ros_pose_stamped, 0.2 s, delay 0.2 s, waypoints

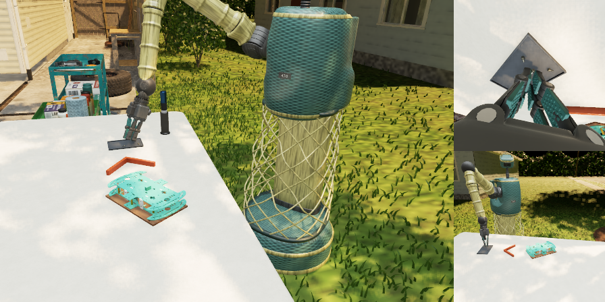R 681 -499 39, 42 -7 -91, 15 99 0, 7. Base. Camera 1633 641 599, -77 -50 -40, -56 83 3
pose: {position: {x: 0.6806, y: -0.4986, z: 0.0393}, orientation: {x: 0.075, y: 0.973, z: -0.018, w: 0.216}}
gripper: {position: 0.0065}
base: {forward: 0.0000, left: 0.0000, turn_left: 0.000}

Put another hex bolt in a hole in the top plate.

pose: {position: {x: 0.6797, y: -0.5010, z: 0.0405}, orientation: {x: 0.212, y: 0.953, z: -0.048, w: 0.212}}
gripper: {position: 0.0057}
